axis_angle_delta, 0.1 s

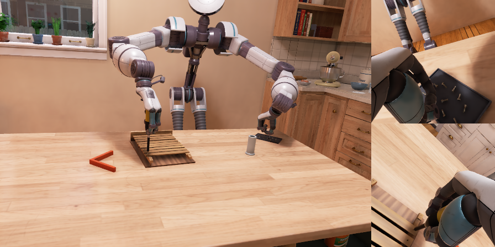R 887 -484 154, -9 -8 -99, 98 17 -11, 21, tips 22 38 153, 34 78 154, 9 80 154. L 672 235 33, -5 17 -98, 96 29 0, 0, tips 24 -50 133, 28 -65 135, 9 -55 88. Base. Camera 2050 -702 539, -91 30 -29, 29 96 8

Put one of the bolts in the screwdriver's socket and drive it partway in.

right position: 0.0 0.1 -0.2; rotation: 0.00 0.00 1.00 2.0; gripper: 0.6; thumb: 0.1 2.4 -0.8; index: -0.1 -0.8 -0.2; middle: -0.1 -1.5 -0.7
left position: 0.0 0.0 0.0; thumb: 0.0 -0.1 0.0; index: 0.0 0.2 -0.1; middle: 0.0 0.0 -0.1
base: 0.0 0.0 0.0
